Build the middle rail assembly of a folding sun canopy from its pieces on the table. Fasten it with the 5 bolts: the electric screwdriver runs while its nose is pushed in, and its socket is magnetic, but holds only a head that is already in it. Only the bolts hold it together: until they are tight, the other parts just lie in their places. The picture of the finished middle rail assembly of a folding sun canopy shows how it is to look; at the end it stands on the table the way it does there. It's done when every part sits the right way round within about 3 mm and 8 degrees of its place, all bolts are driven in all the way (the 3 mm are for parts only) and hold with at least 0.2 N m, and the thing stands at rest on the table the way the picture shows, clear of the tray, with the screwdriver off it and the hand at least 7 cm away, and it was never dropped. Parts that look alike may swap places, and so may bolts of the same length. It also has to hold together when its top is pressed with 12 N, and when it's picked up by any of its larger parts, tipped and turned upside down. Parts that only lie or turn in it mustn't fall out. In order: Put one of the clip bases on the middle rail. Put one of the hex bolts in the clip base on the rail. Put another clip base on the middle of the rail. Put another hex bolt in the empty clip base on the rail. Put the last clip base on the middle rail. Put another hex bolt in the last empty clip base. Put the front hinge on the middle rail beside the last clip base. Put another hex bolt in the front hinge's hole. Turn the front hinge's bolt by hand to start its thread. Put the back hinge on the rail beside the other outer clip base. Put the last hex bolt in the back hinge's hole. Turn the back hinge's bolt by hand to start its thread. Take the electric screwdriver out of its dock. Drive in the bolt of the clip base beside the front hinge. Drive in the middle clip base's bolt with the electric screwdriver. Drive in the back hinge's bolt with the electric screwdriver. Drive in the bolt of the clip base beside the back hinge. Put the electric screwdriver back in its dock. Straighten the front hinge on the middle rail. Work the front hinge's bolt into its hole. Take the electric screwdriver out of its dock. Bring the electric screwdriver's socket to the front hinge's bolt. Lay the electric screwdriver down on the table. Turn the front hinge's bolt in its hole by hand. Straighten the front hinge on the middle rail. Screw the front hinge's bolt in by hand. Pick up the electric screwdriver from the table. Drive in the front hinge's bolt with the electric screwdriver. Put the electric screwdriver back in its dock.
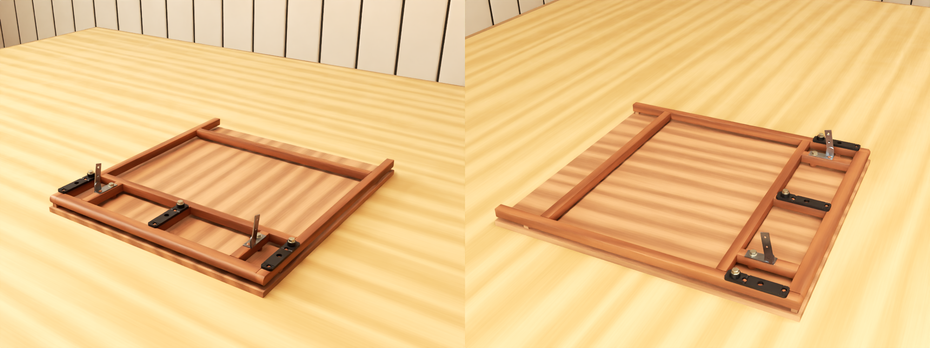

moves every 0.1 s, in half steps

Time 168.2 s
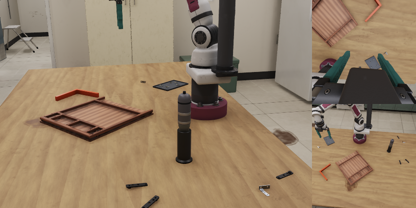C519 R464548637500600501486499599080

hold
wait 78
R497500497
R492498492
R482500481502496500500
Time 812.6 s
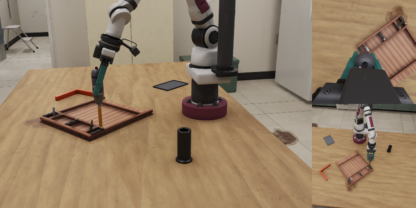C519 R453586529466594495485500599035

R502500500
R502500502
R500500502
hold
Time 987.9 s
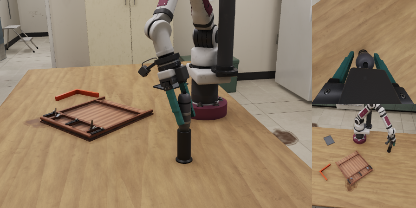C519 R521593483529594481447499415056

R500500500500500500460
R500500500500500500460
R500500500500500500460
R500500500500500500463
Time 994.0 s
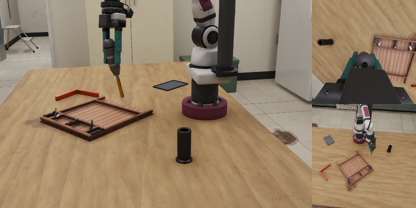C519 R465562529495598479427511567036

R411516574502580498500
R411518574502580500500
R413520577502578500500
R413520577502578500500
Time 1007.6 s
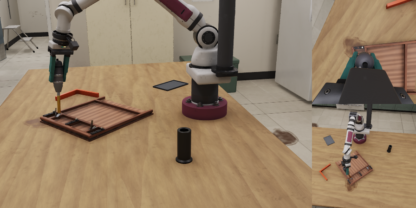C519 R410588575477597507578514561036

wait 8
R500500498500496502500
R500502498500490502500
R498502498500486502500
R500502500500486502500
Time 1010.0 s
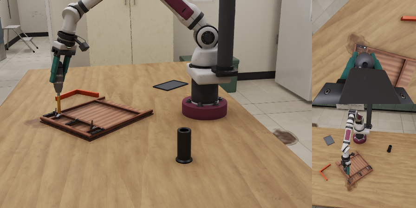C519 R410589574468595498550519584036

R500498500500486502500
R500498500502486502500
R500498500502486502500
R500498500502486502500
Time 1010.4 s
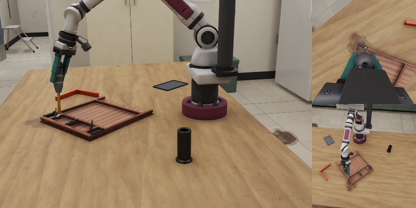C519 R409589574467594494541520589036

R500498500502490502500
hold
hold
hold
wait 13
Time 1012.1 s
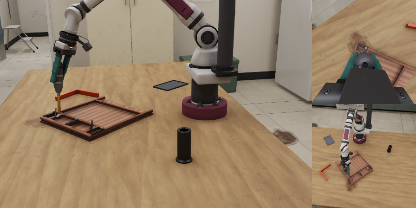C519 R409588574466594493537520591036

hold
hold
hold
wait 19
R500498500500494500500
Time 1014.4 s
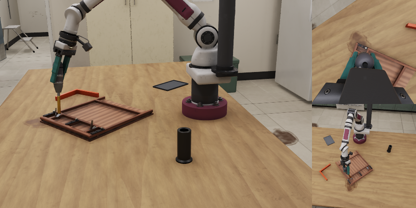C519 R409588574466594493537520591036

R500498498502490502500
R500498498502488502500
R500498498500488502500
R500498500500488502500
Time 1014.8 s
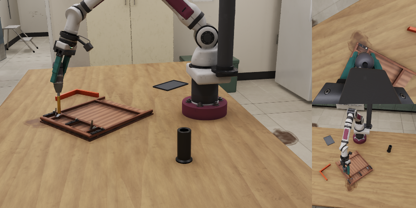C519 R409588574465593491529520593036

R500498498500488502500
R500498498500488502500
R500500498500488502500
R500500500500488502500
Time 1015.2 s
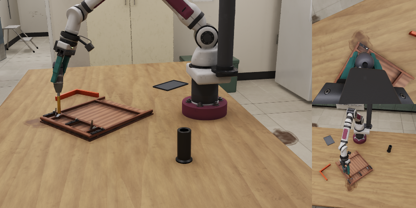C519 R409588574464593488521521596036

R500500500500488502500
R500500500500488502500
R500500500500490502500
hold
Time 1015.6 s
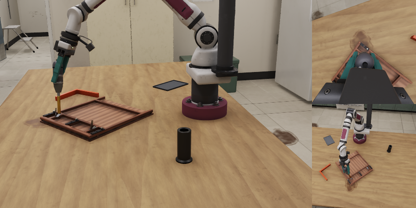C519 R409588574464592484513521597036

hold
hold
hold
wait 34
R500500500500496500500
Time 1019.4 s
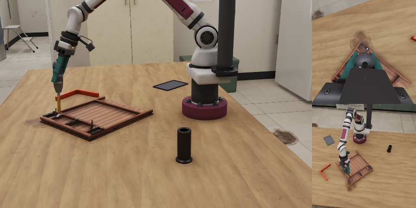C519 R409588574464592484512521597036

R500500500500490502500
R500500500500486502500
R498500498502486502500
R498500498502486502500
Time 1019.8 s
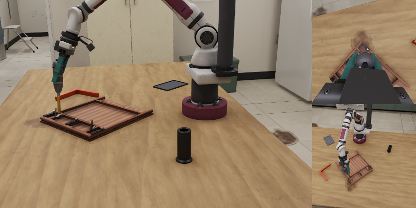C519 R409588573464591481504522598036

R500500498501486504500
R500500498499486504500
R500500498499486504500
R500500500499486504500
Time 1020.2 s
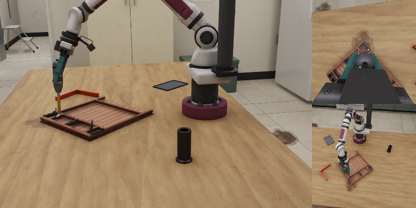C519 R409588573464591478493521597036

R500500500499486504500
R498500500502486502500
R498500498502486502500
R500500500501486504500
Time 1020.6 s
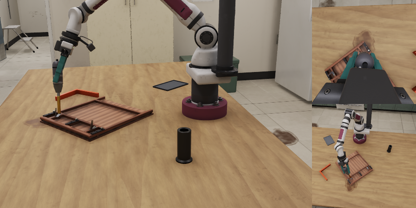C519 R409588573465590474483521596036

R500500500501486504500
R500500500499486504500
R500500500502486502500
R500500498501486504500
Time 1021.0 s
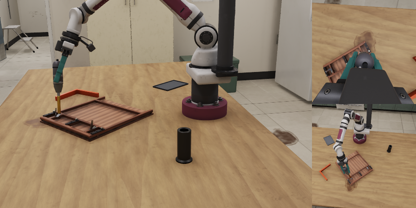C519 R409588573465589470473521594036

R500500498501486504500
R500500498502486502500
R500500500502486502500
R500502500500490502500
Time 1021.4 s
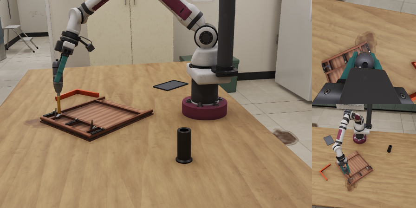C519 R409588573466588467463519591036

hold
hold
hold
hold
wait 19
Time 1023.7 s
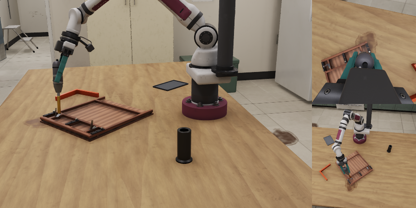C519 R409588573467588466461520590036

hold
hold
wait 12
R502500500502498500500
R502500498502494502500
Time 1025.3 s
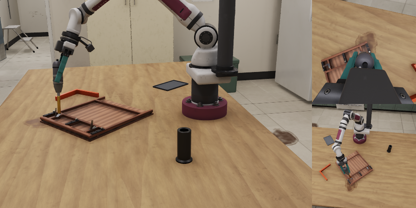C519 R409588573466588466460519590036

R502498498502488502500
R500498498502486502500
R500498498502486502500
R500498500502486502500
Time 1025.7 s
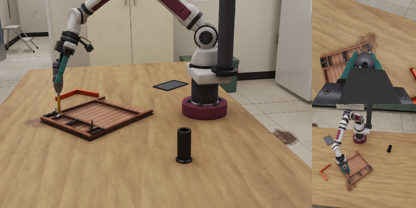C519 R410588572468588464451517585036

R502500500500486502500
R500500500500486502500
R500498498502486502500
R502498498501486504500
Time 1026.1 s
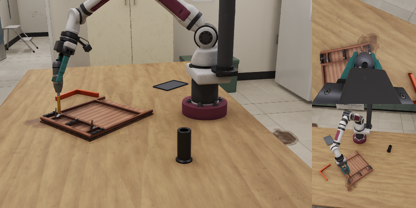C519 R410588572470587461442516580036

R502498500501486504500
R500500500500486502500
R500500500500484502500
R502500500501486504500
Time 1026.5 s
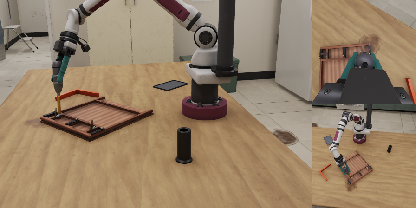C519 R410588572472586458434515573036

R502500498501486504500
R500500498502486502500
R500500498502486502500
R500500500499486504500
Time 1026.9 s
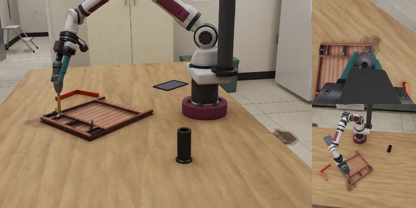C519 R410588572475586456426513566036

R500500500500486502500
R500500498502486502500
R500500498501488504500
R500500500500492502500
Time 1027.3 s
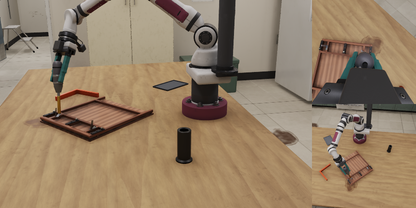C519 R410588572477586453420511559036

hold
R500500500
hold
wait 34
R500498498500496502500
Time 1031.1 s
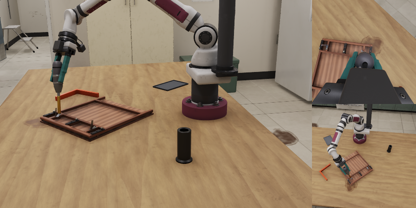C519 R410588572478585453420511559036

R502498498501490504500
R502498498501486504500
R502498498499486504500
R500498500499486504500
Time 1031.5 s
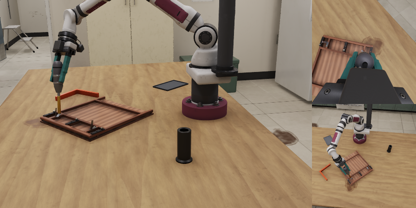C519 R410588572479585452415509552036

R500498500499486504500
R500498500499486504500
R502498500499486504500
R500498498499486504500
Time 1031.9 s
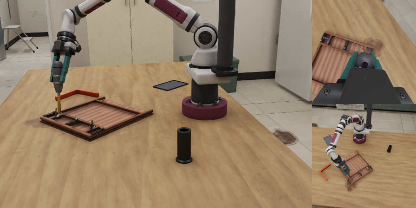C519 R411588572483585450410507543036

R500498498499486504500
R500498500499486504500
R500498500499486504500
R500498500499488504500
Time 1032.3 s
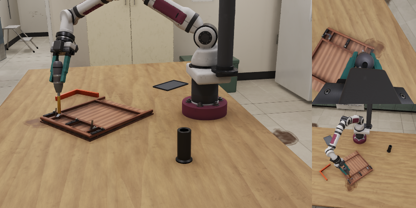C519 R411588572486585448406505533036

R500498500499488504500
R500498500499486504500
R500496498499486504500
R500496498499486504500
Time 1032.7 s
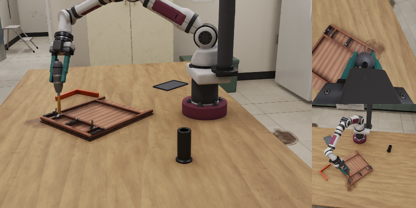C519 R411588572490584447403503524036

R502496500499486504500
R502496502499486504500
R500498500499486504500
R500498500499486504500
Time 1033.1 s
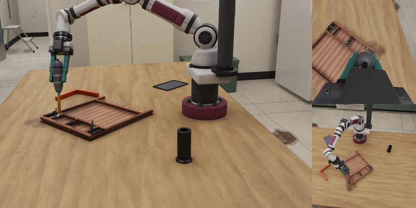C519 R411588572493584446401501514036

R500498500499486504500
R500498500499486504500
R500496500499486504500
R500496500499486506500
